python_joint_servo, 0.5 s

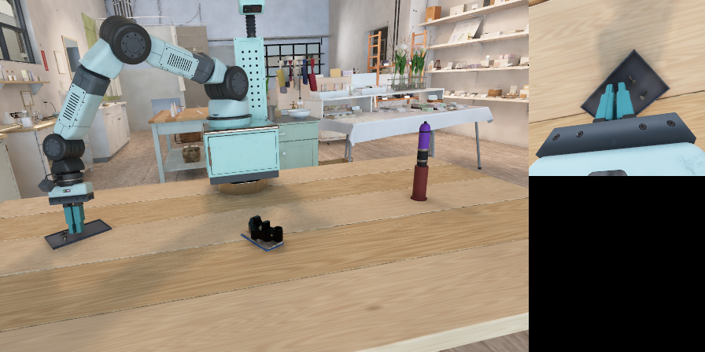R joints 48 65 -24 92 62 35 70, 262 -498 27, 18 -1 -98, -4 -100 0, 8. Camera 1149 -133 392, -94 18 -29, 20 98 -6
arm.servo_j([0.834, 1.130, -0.418, 1.610, 1.077, 0.605, 1.224])
arm.gripper.move(0.008)

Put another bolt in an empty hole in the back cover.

arm.servo_j([0.970, 0.980, -0.169, 1.812, 1.159, 0.651, 0.655])
arm.gripper.move(0.005)
